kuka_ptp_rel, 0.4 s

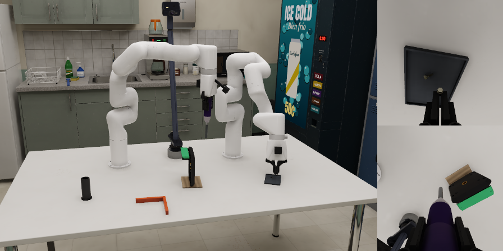R joints 37 6 24 86 -2 90 12, 314 99 380, 0 -1 -100, 76 -65 0, 35. L joints -20 -1 6 157 32 14 119, 426 429 55, 25 -7 -97, 29 96 1, 2. Camera 1999 -379 785, -94 21 -28, 22 98 0

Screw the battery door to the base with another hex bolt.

R: PTP_REL {A1 -0.09, A2 -0.09, A3 0.00, A4 1.49, A5 0.04, A6 -1.45, A7 -0.18}
R: GRIP(0.4)
L: PTP_REL {A1 2.15, A2 -4.58, A3 -1.24, A4 -0.41, A5 -1.53, A6 10.43, A7 -23.36}
L: GRIP(0.2)
